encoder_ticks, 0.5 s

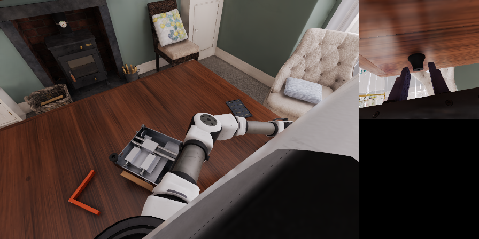R joints 48 77 102 66 136 41 122, 351 -763 30, 11 -70 -70, 99 16 0, 34. Torso joints 660. Base. Head -35 48. Camera 234 -45 690, 55 -38 -74, -57 -82 0
2595,2924,3210,2798,3595,2517,3436,34,660,0,0,2048,1649,2595

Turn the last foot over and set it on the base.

2596,2925,3211,2797,3593,2519,3438,9,660,0,0,2048,1650,2595
